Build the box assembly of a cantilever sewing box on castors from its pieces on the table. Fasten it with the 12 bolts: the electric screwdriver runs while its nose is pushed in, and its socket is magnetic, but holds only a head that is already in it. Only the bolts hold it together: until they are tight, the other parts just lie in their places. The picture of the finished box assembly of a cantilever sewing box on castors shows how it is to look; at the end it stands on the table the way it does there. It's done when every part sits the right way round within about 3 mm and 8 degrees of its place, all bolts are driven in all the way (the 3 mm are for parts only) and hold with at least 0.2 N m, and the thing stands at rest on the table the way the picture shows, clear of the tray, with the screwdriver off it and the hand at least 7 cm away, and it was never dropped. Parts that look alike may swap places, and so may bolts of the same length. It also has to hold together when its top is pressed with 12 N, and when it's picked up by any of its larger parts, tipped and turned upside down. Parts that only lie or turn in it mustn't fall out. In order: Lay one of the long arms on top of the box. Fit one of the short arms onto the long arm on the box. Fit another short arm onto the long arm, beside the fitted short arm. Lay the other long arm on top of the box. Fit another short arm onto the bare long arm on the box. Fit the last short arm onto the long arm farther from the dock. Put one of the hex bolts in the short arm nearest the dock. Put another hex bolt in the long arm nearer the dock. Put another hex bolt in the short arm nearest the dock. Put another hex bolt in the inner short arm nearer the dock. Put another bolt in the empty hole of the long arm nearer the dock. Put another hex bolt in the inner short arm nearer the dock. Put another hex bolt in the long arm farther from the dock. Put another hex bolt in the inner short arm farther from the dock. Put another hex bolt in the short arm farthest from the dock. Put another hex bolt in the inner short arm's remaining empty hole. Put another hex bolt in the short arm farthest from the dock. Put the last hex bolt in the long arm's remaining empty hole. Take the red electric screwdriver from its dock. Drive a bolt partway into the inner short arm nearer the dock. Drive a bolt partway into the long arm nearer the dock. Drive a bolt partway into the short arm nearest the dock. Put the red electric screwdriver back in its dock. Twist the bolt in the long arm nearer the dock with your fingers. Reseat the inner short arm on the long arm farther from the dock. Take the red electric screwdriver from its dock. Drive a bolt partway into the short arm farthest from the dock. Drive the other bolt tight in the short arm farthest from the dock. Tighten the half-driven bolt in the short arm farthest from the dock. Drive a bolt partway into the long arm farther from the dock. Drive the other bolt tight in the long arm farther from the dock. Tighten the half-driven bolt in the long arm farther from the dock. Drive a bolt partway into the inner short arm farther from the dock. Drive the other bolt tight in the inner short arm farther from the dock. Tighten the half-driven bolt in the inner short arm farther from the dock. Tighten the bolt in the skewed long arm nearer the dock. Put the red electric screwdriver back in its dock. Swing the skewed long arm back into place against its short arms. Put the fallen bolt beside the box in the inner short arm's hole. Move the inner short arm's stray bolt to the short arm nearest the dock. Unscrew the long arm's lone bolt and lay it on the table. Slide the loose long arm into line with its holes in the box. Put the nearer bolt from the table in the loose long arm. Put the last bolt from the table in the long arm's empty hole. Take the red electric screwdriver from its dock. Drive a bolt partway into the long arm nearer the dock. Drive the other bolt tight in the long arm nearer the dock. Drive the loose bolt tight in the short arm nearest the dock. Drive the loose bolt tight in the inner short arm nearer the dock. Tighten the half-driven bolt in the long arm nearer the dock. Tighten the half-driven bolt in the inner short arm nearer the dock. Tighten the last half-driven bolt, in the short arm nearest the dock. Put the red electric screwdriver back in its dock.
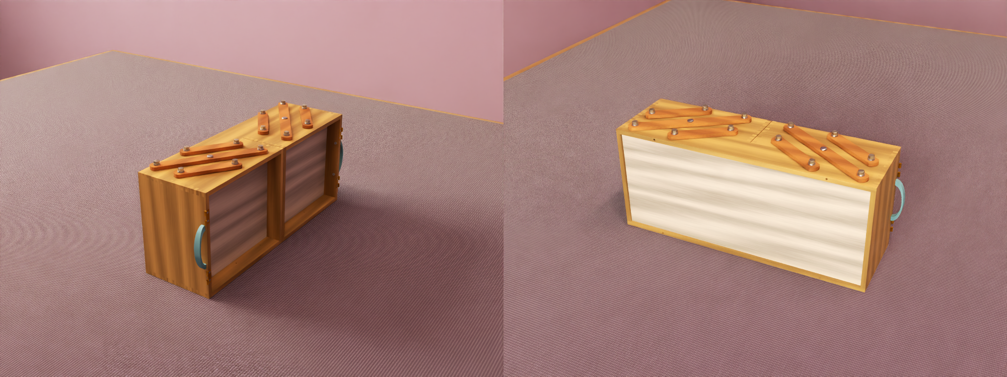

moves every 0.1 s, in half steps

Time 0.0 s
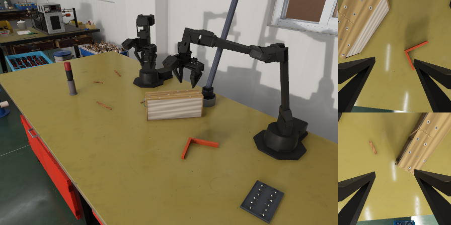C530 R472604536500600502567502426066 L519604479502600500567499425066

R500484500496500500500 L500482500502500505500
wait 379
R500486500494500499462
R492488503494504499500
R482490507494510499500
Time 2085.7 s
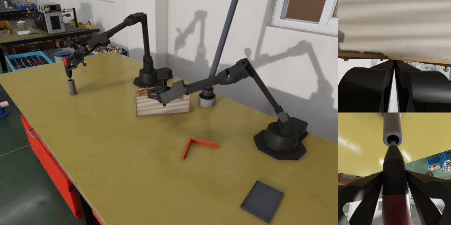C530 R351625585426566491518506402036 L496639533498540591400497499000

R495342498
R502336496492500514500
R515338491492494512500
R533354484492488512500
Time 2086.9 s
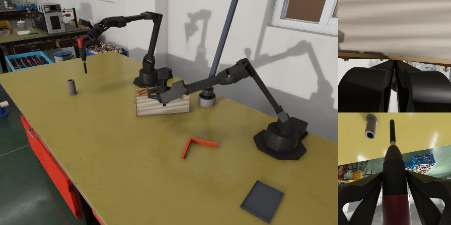C530 R380598574434567467550507414036 L496639533498540591400497499000

R631464451494456504500
R630466453494454504500
R630468453496454505500
R631468456496454505500
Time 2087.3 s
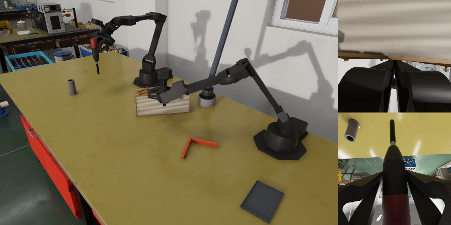C530 R403596566446568451572507431036 L496639533498540591400497499000

R634466455494454504500
R636462455494454504500
R634460455492454503500
R631460451492454503500
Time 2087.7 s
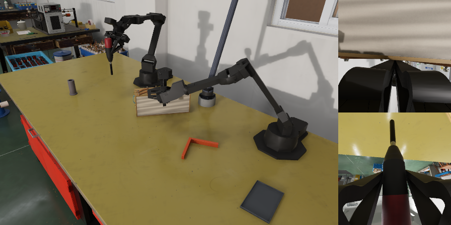C530 R421594559458568440585506448036 L496639533498540591400497499000

R630460449492454503500
R635462448492452503500
R637458447489452504500
R637454447488452503500
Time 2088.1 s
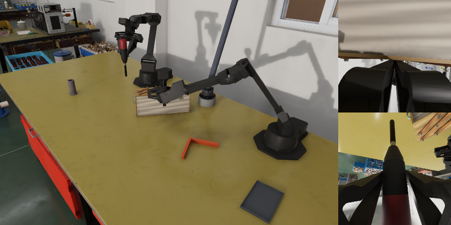C530 R445593550477568431596506474036 L496639533498540591400497499000

R637454447488454503500
R636456447488454501500
R635456448488454501500
R630458453488456501500
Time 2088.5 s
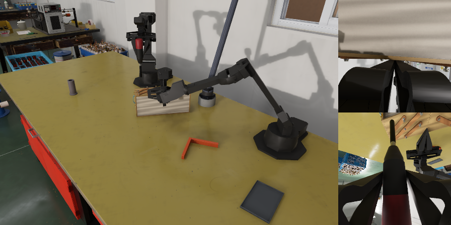C530 R463592544493568427600506496036 L496639533498540591400497499000

R620462457488458501500
R603472465489464500500
R582482473490472498500
R557494480492480499500
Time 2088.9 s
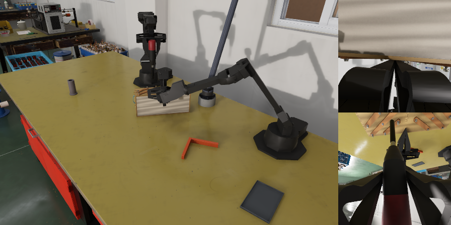C530 R481592539508567427598506517036 L496639533498540591400497499000

R539500487
R521506492
R511510496494496499500
R505504498
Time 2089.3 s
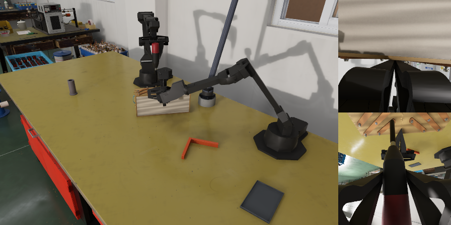C530 R484595538511567426598507521036 L496639533498540591400497499000

hold
R503488497
hold
hold
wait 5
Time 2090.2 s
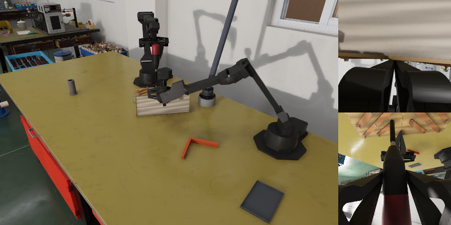C530 R484597538511567427598506521036 L496639533498540591400497499000

hold
hold
hold
hold
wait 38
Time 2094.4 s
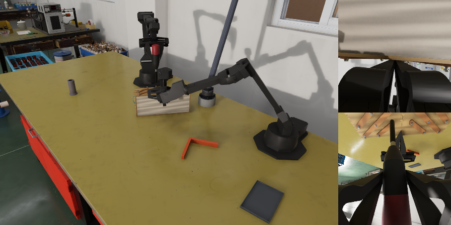C530 R484597538511567427598506521036 L496639533498540591400497499000

hold
hold
hold
hold
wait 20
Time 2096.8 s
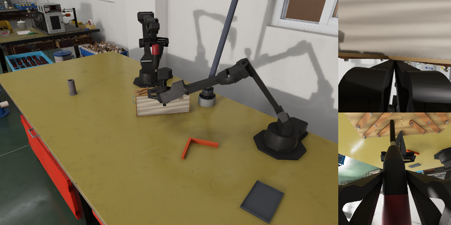C530 R484597538511567427598506521036 L496639533498540591400497499000

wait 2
R502478495
R503472493
R503470493
R501470494494500499500
R498472495495500498500
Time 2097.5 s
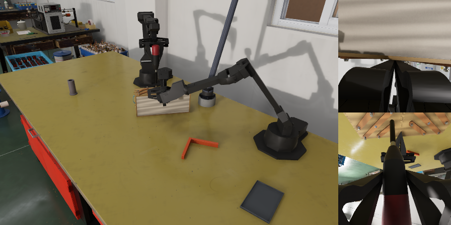C530 R484598538511568427598506521036 L496639533498540591400497499000

R495482496496500498500
R493490497498502499500
R490494498498502499500
R492496499
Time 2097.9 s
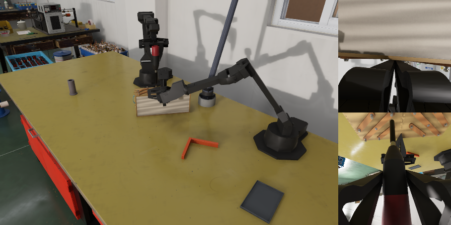C530 R484599538511569429598506521036 L496639533498540591400497499000

hold
hold
hold
hold
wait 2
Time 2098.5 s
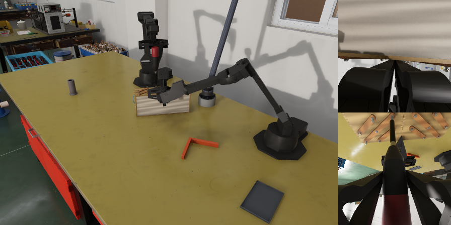C530 R484600539511570430598505521036 L496639533498540591400497499000

hold
hold
hold
hold
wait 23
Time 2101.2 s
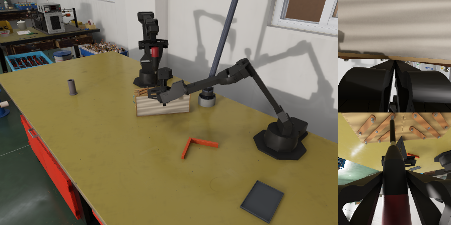C530 R484600539511570430598505521036 L496639533498540591400497499000

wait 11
R497480497
R498478499
R498476504492500499500
hold
R498478504
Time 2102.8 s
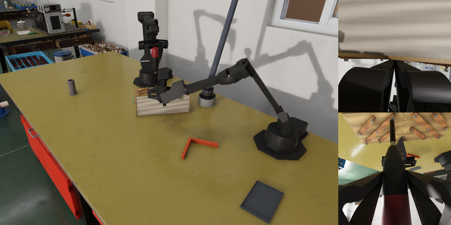C530 R484601539511570430598505521036 L496639533498540591400497499000

R499478502
R500478500
R500478500
R500478500
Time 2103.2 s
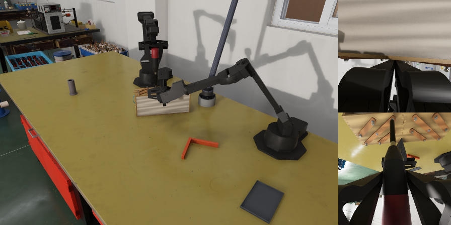C530 R483602539511571430598505521036 L496639533498540591400497499000

R500478500
R500478500
hold
R500476500490500498500
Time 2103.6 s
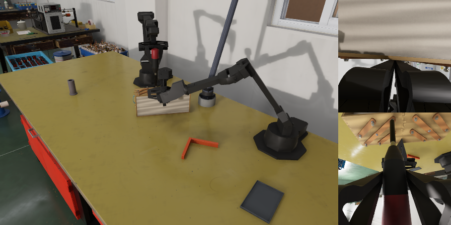C530 R483602539511570430598505521036 L496639533498540591400497499000

R500478500
hold
hold
hold
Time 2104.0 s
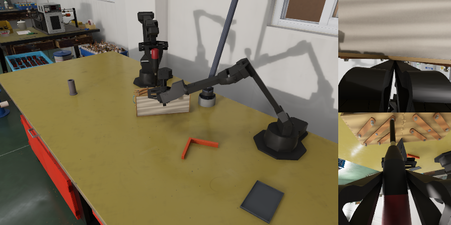C530 R484602539511570429598505521036 L496639533498540591400497499000

hold
hold
hold
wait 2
R500480500
